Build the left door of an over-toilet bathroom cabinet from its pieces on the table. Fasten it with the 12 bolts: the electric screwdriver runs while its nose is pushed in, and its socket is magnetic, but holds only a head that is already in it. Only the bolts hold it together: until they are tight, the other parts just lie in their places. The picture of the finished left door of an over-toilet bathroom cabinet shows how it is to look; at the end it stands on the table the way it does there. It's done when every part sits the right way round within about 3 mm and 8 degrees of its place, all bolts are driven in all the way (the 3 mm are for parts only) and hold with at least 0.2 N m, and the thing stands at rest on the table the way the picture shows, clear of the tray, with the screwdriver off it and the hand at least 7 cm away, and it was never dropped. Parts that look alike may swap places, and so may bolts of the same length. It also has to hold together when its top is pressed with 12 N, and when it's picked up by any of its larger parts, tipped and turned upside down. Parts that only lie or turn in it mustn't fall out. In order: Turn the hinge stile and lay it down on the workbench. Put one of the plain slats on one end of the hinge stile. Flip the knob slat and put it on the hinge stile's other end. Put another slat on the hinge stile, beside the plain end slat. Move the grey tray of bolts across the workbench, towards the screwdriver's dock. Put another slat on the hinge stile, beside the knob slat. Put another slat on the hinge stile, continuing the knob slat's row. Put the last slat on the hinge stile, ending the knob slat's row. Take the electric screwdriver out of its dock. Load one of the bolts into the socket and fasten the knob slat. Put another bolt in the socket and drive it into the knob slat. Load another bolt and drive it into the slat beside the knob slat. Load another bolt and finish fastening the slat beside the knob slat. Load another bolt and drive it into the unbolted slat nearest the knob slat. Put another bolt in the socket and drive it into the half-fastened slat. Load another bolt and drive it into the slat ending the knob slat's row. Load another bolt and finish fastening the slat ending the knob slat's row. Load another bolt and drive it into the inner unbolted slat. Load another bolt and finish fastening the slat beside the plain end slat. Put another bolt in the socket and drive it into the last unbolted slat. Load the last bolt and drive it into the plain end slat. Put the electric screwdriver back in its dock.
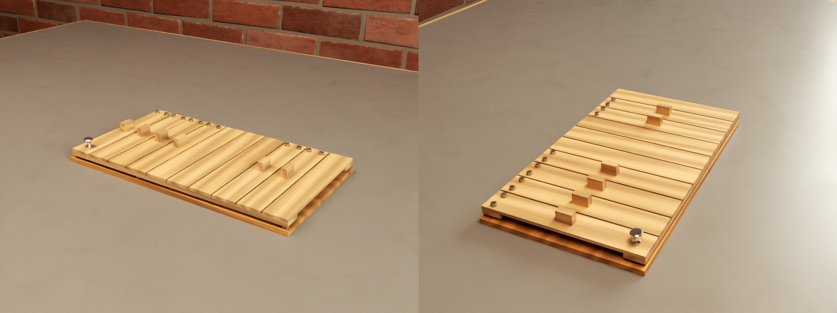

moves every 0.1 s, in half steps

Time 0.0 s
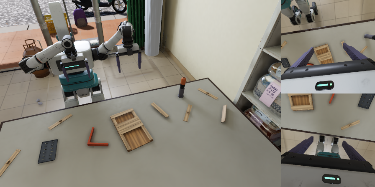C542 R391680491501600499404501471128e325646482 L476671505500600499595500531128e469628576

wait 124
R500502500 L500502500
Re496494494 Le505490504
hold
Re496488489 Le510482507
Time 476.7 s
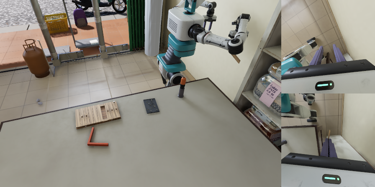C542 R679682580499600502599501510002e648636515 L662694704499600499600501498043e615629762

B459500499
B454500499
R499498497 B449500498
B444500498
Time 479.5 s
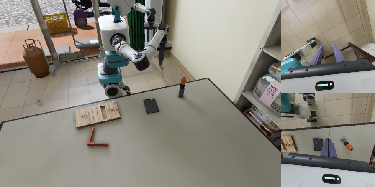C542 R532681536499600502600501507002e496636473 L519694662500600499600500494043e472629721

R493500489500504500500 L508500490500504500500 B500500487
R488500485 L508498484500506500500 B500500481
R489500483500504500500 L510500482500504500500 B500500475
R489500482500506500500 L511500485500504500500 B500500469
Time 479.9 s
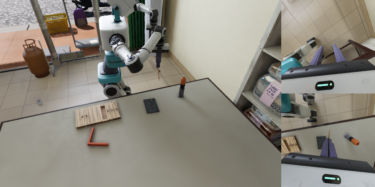C542 R525681527499600502600501497002e486637468 L525694653499600499599500485043e482628716

R487500481500506500500 L511500485500506500500 B500500463
R486500484500506500500 L509500482500506500500 B500500458
R487500484 L508500484500504500500 B500500454
R488500487500504502500 L507500485500504500500 B500500449
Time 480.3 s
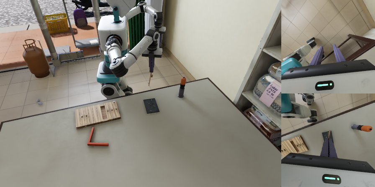C542 R512681512500600502598501480002e465639461 L534694636499600500595501468043e499628706

R486500487500504502500 L505500485500504498500 B500500444
R485500488500504500500 L504500482500504498500 B500500439
R487500489500504500500 L503500484500504500500 B499500436
R488500492500504500500 L505500486500504500500 B499500432
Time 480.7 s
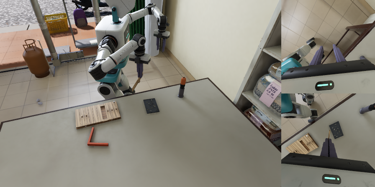C542 R491681496500600502591501459002e436641457 L540694612499600500585501448043e520628688

R488500492500504500500 L502500488500504500500 B500500429
R488500493498504500500 L501500488500504500500 B501500425
R489500495 L501500488 B500500423
R489500496500502500500 L500500490500502500500 B500500421
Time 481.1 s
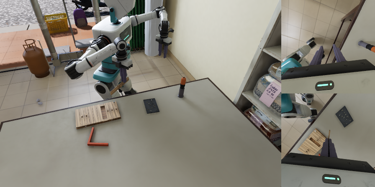C542 R464682485501600502577501437002e401642461 L540694584499600500569501428043e539628663

R491498498 L498498492 B500500419
R493498498500502500500 L498500494497502499500 B500500417
R493500498501502502500 L500500494 B500500416
L498500496500502500500 B500500416
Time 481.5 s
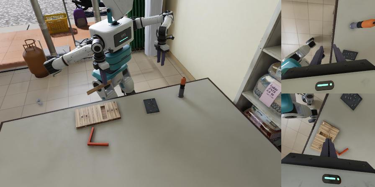C542 R433681480501600502558501418002e367643474 L533694556499600500547500412043e552628632

B500500416
B500500417
B500500417
B500500418
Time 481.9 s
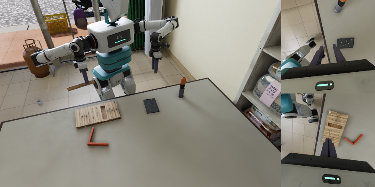C542 R407681483501600502538501407002e337643495 L521694534499600501526501403043e557628600

R503500500 L501500501 B500500420
R504500498 L503500503 B500500422
R506500499 L505500504500498500500 B500500424
R507500498500498500500 L504500505 B500500427
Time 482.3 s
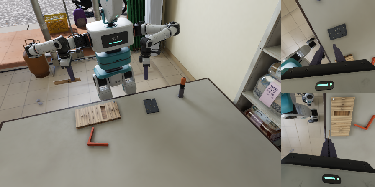C542 R381681492502600501514501401002e316642520 L504694515499600501502501400043e555628570

R508500495 L506500506498498499500 B500500430
R510500494500498500500 L508500507498498499500 B500500433
R510500494500496500500 L510500507500496500500 B500500437
R510500493 L512500507 B500500441
